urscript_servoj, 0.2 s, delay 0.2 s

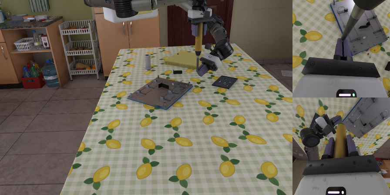R joints 86 -1 -82 69 84 -96 -98, 554 98 312, 0 1 -100, -21 -98 0, 31. L joints 46 35 -61 78 110 -57 -75, 555 117 111, -1 -83 -55, -100 1 1, 2. Torso joints 380. Base. Camera 1434 -613 571, -80 38 -47, 46 89 -6
servoj([1.5006, -0.0181, -1.4373, 1.2107, 1.4608, -1.6689, -1.7101]) # right
rq_move(170) # right
servoj([0.7972, 0.6096, -1.0622, 1.3563, 1.9196, -0.9991, -1.3099]) # left
rq_move(251) # left
set_torso([0.380])
set_base([0.000, 0.000, 0.0000])

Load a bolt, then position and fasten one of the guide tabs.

servoj([1.4961, -0.0182, -1.4343, 1.2126, 1.4536, -1.6703, -1.6220]) # right
rq_move(255) # right
servoj([0.7975, 0.6097, -1.0607, 1.3558, 1.9218, -1.0000, -1.3116]) # left
rq_move(255) # left
